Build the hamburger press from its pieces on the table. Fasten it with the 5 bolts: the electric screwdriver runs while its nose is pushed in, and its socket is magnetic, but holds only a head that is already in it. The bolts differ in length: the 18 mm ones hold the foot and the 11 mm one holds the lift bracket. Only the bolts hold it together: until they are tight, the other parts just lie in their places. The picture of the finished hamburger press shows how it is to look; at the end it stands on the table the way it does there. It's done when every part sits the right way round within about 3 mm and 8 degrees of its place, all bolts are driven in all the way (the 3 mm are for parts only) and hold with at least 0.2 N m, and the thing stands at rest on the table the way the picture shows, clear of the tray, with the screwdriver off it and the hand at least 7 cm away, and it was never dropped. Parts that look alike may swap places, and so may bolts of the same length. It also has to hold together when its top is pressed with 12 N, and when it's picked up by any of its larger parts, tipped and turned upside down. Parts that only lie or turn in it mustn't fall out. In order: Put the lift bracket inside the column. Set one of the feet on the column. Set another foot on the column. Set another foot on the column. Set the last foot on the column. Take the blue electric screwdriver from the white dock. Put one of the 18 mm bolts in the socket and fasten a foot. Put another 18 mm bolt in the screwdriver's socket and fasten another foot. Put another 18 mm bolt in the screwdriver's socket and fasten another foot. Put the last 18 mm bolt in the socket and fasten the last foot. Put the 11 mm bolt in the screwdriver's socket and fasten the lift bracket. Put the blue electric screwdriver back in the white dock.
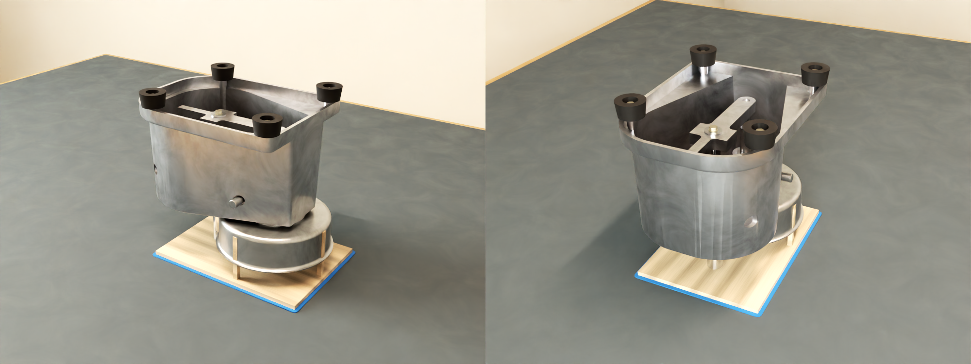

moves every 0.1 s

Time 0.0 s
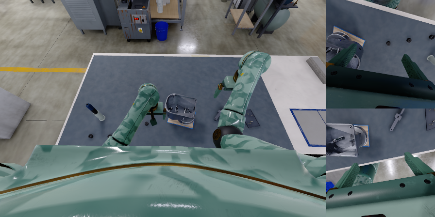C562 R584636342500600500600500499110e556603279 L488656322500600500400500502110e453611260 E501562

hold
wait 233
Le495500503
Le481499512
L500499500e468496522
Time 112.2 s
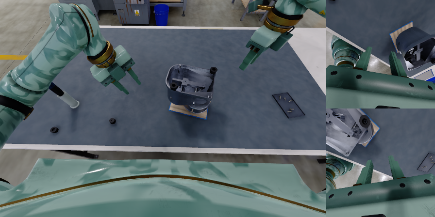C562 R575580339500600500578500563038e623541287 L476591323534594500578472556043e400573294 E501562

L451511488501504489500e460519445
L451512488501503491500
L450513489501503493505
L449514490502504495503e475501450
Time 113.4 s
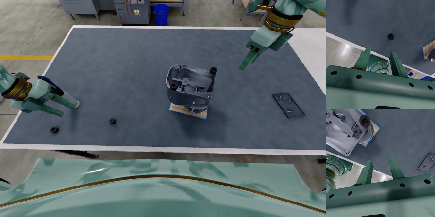C562 R575580339500600500578500563038e623541287 L410610309536593500585467541046e374574240 E501562

L448519490501504514500
L448521489501503514500
L448524489500503514497e509514486
L450527489500503514500
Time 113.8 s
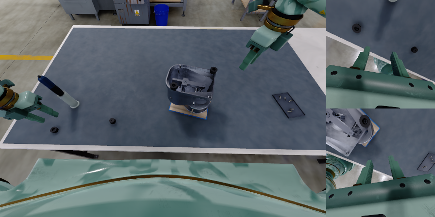C562 R575580339500600500578500563038e623541287 L385620304516599500593485535050e377578234 E501562

L454530489500502513500
L460532490500502511500
L473533493500502509500e524527498
L485530496500501507500
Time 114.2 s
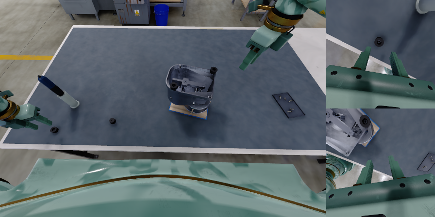C562 R575580339500600500578500563038e623541287 L371634301502600500595498532047e385589232 E501562

L494522498
L499515499500500502500
L500508499
hold
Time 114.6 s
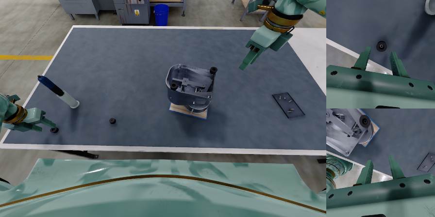C562 R575580339500600500578500563038e623541287 L370639301500600500595500532047e389593232 E501562

hold
hold
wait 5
L500500500500500500503
L500503500
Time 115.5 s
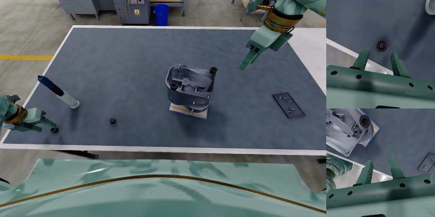C562 R575580339500600500578500563038e623541287 L370639301500600500595501532050e389593232 E501562

L500507500500500500491
L501512501
L501516502e510509504
L500515502
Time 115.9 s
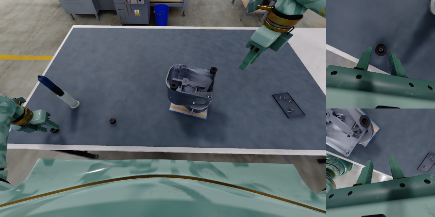C562 R575580339500600500578500563038e623541287 L370644302500600500595500532041e392595233 E501562

L500512500
L500509499
L501507499
hold
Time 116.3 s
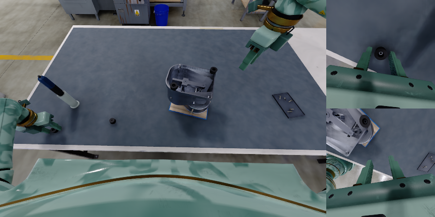C562 R575580339500600500578500563038e623541287 L370649302500600500595500532041e394597233 E501562

L500501500
hold
L500500500500500500460
L500499500
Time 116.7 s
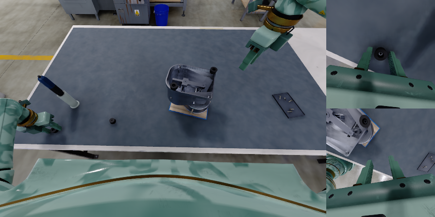C562 R575580339500600500578500563038e623541287 L370649302500600500595500532029e394597233 E501562

hold
hold
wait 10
L500496499
L500490499
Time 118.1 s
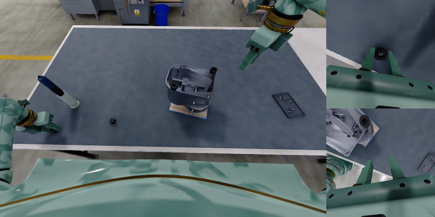C562 R575580339500600500578500563038e623541287 L370648302500600500595501532028e394597233 E501562

L502480501500499500500
L506469502500497500500e490491500
L513461505500494500500
L521457508500492500500
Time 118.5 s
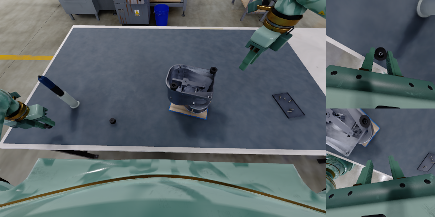C562 R575580339500600500578500563038e623541287 L374634304499600501592501538028e389593233 E501562

L528458511499491499500
L533462513499490499500
L537466515500489499500
L541468515500488499500e479469525
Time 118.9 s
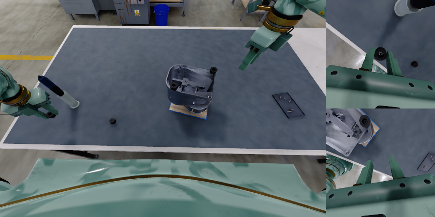C562 R575580339500600500578500563038e623541287 L387620309498600500586502550028e377579238 E501562

L543471516500487498500
L543474517500486498500
L544476517500486499500e497482539
L546478517500486499500
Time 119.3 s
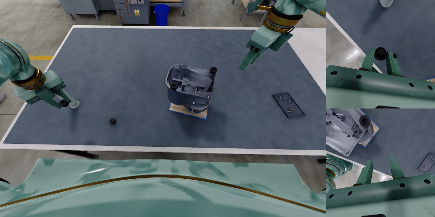C562 R575580339500600500578500563038e623541287 L405608316499600500575501567028e373568254 E501562

L547480518500485499500
L546482519500485499500
L547483519501485499500
L546483519501484499500
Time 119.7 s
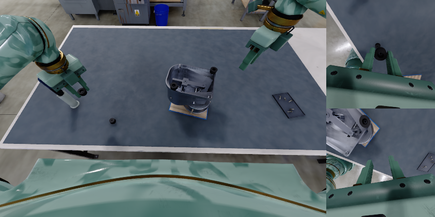C562 R575580339500600500578500563038e623541287 L428600325499600500556500583028e378565273 E501562

L546484518500484499500e526494543
L547485518500484500500
L548487518500485500500
L547488519501485499500
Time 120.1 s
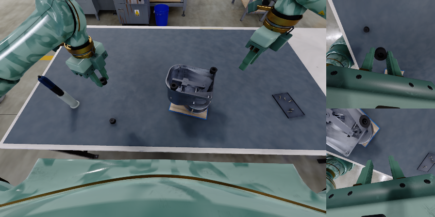C562 R575580339500600500578500563038e623541287 L448594333499600499534501594028e390561292 E501562

L547489519501484499500e536491534
L548490518501485499500
L548490518501485500500
L548491518501485500500
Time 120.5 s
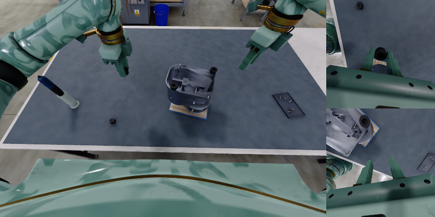C562 R575580339500600500578500563038e623541287 L466590340499600500514500599028e407556306 E501562

L548492518501486499500e545492521
L548493519501486499500
L549494520501487499500
L551496520501488499500
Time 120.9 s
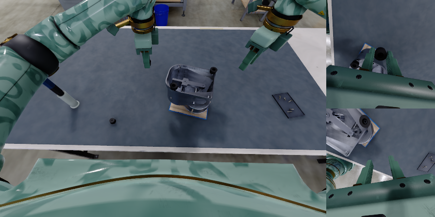C562 R575581339500600500578500563038e623541287 L490587350499600499491501600028e427551314 E501562

L551497519501488499500e555495507
L550499518501489499500
L549503519501490499500
L547508519501491499500
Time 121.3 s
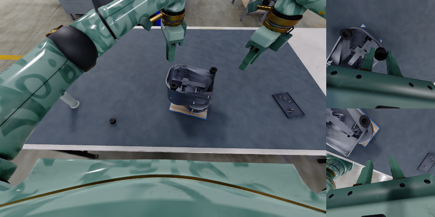C562 R575580339500600500578500563038e623541287 L511588358500600498475501597028e453548316 E501562

L538515514502492500500
L524523509502494500500
L511523505502497499500
L503517503
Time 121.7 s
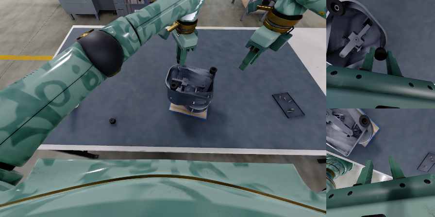C562 R575581339500600500578500563038e623541287 L520596361499600500468500595028e469548312 E501562

L500509501
L500504500500500500500
hold
hold
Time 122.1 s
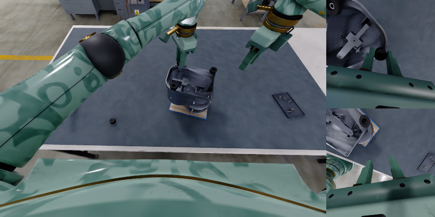C562 R575580339500600500578500563038e623541287 L521598362500600500468500595028e469549311 E501562

hold
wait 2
L500501499
L500502500
L499503500
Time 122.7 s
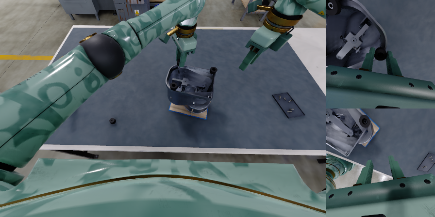C562 R575581339500600500578500563038e623541287 L521599362500600500468500595028e469549311 E501562

L499504499
L499504499
L500504500
L501504500
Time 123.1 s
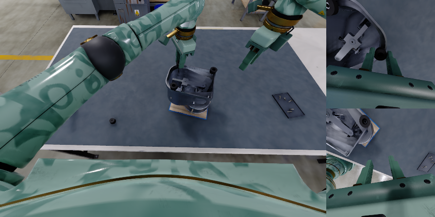C562 R575580339500600500578500563038e623541287 L520601362500600500468500595028e469550311 E501562

L502504501
L502503501
L500499500
hold
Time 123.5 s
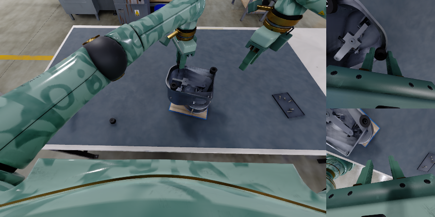C562 R575581339500600500578500563038e623541287 L521602362500600500468500595028e471550311 E501562

hold
hold
hold
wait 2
L500500499500500500514
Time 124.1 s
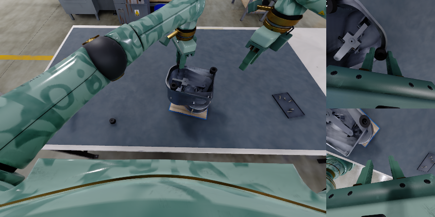C562 R575581339500600500578500563038e623541287 L521602362500600500468500595028e470550311 E501562

L500500499500500500510
hold
hold
hold
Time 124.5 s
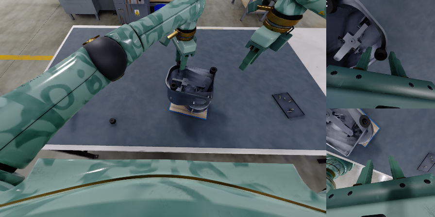C562 R575580339500600500578500563038e623541287 L521602362500600500468500595042e470550311 E501562

hold
hold
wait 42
L500495500
L499488500
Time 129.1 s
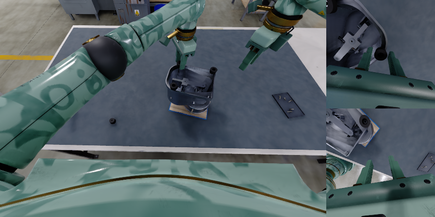C562 R575581339500600500578500563038e623541287 L521601362500600500468500595038e471550311 E501562

L497478498
L494469495
L480472488500501500500
L464483480500502500505
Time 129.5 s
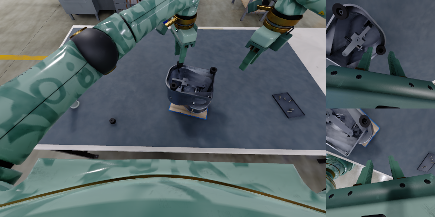C562 R575581339500600500578500563038e623541287 L517590360500600501469499595038e462548314 E501562

L455496474499502500500
L454507471499502500500
L455514471498502501500
L454517472498503501500
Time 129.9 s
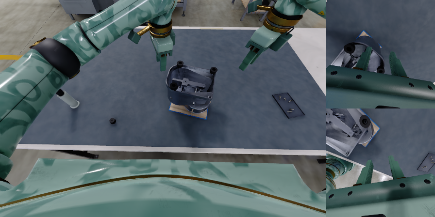C562 R575580339500600500578500563038e623541287 L500591350501600502471498596043e436555315 E501562

L454520473498503500500
L455521472498503500504
L457520473499503501500
L459520474499503501500e459517477
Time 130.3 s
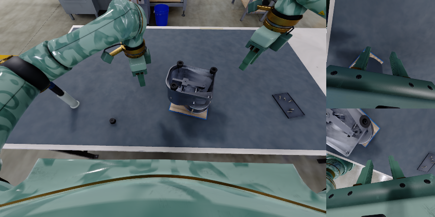C562 R575580339500600500578500563038e623541287 L479600337500600501476499597047e414561308 E501562

L459522474
L458524474499502500500
L457525475499503500500
L458526475499503501500e466516461
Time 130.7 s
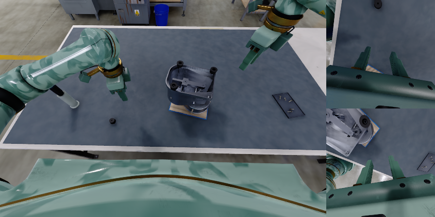C562 R575580339500600500578500563038e623541287 L463609328501600501479499598047e397569294 E501562

L460527475499503501500
L462529476
L465533478500502500500
L470536482500502500500
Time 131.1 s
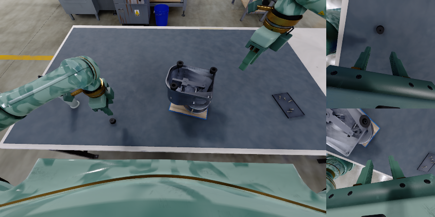C562 R575581339500600500578500563038e623541287 L446621317500600500482500598047e384574276 E501562

L480536488
L490533494500501500500
L497524498
L499515500
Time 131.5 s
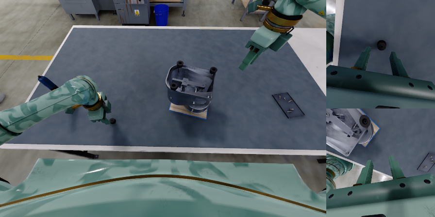C562 R575581339500600500578500563038e623541287 L438637313501600500485500599047e382578267 E501562

L500508500
hold
hold
hold
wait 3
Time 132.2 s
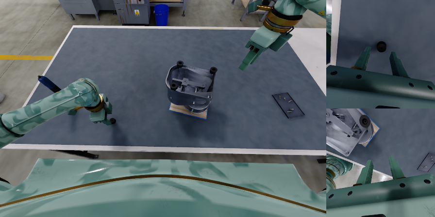C562 R575581339500600500578500563038e623541287 L438639313500600500485500599047e383579267 E501562

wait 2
L500502500
L500506500500500500494
L500512500
L500516501
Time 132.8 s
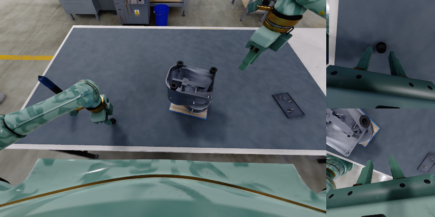C562 R575581339500600500578500563038e623541287 L438642313500600500485500599041e384580266 E501562

L500516501e506510496
L500513500
L500510500
L500507500
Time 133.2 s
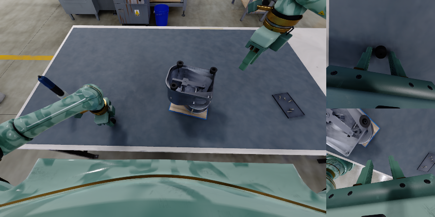C562 R575581339500600500578500563038e623541287 L438648314500600500485500599041e386583265 E501562

L500504500
hold
hold
L500499499500500500460
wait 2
L500500500
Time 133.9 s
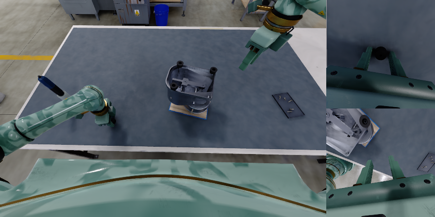C562 R575581339500600500578500563038e623541287 L438649314500600500485500599041e386584265 E501562

hold
hold
hold
hold
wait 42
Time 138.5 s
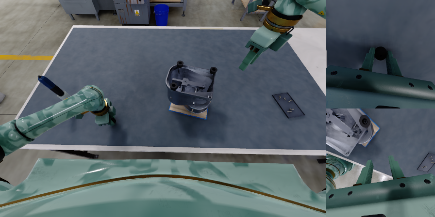C562 R575581339500600500578500563038e623541287 L438650314500600500485500599027e386584265 E501562

R497499500500499502500 L500495500
R492498500500498504500 L500490500
R483497502501496509500 L501481500500498498500
R474495504501494514500 L504471501500494495500
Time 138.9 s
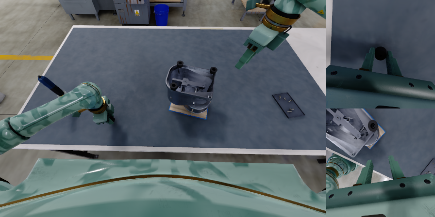C562 R570580339490600501574507567038e622542288 L439643314503600500482500598027e385582266 E501562

R468493504502491520500 L510464503499490490500
R464491504503489526505 L515461505498487486500
R463490505505489529500 L521462507496484484500
R464490505507489530500 L525465510495483482500
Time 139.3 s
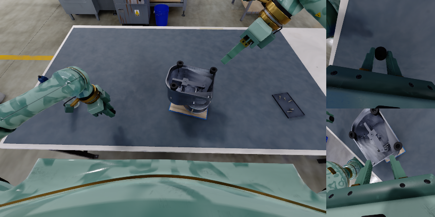C562 R554576342454589501555528578043e621550288 L446627317523597499463509592027e381575267 E501562

R465490504508489530500 L528467511494483481500
R466489504509489531500e492536494 L529468513493482481500
R466489504511490531500 L529469513491482480500
R467490504512492531503 L529470513490482479500e506506504
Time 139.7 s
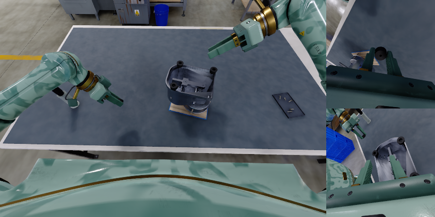C562 R541572343423563501530535589043e618564285 L457615321547588498447530579027e382574270 E501562

R468490503512494531500 L528471512489483479500
R467490502513495530496 L529472511488484479500
R466490501513496528500 L529472512486485480500
R466492501512498526500 L530472513485486480500
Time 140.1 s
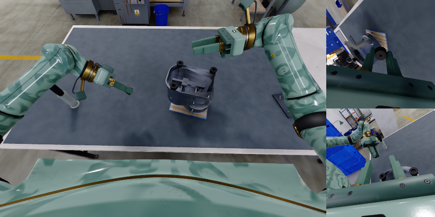C562 R524567345402519502507524597042e607581283 L472601327574567498445564554027e385578273 E501562

R469494501509499521500 L529471514484487479500
R472495500506500515500 L529470513483488479500
R478497500504500509500 L529470513482489480500
R485499499 L529471514482491481500
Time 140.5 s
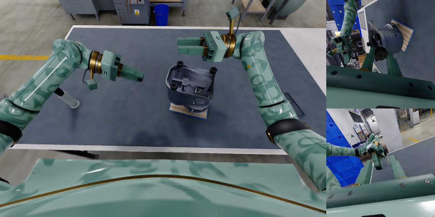C562 R513566345400500502502517599042e595592282 L485588334591540498461589524027e392582277 E501562

R492499499 L529470514482493481500
L530469514483494482500
L530468513484496483500
L529470512485497484500
